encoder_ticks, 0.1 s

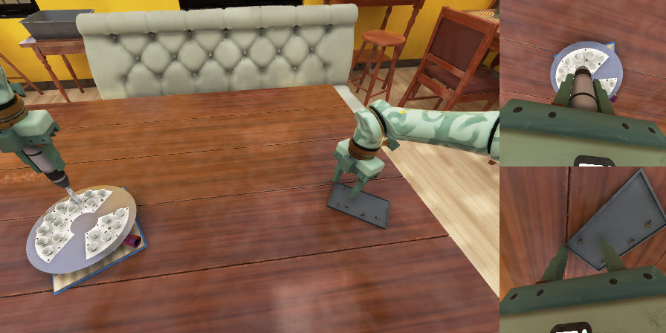R joints 94 45 -108 73 -107 78 74, 567 -333 787, -2 5 -100, -93 -36 0, 56. L joints 98 47 -86 69 123 -110 -121, 600 366 932, 1 0 -100, 1 -100 0, 32. Torso joints 267. Base. Head -8 46. Camera 175 -12 1303, 69 -10 -71, -14 -99 0
3118,2558,814,2877,835,2938,2891,56,3159,2580,1070,2835,3447,793,667,32,267,0,0,2048,1957,2567

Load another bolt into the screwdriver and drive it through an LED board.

3119,2558,814,2876,835,2940,2889,56,3156,2577,1070,2832,3444,796,665,22,267,0,0,2048,1957,2567
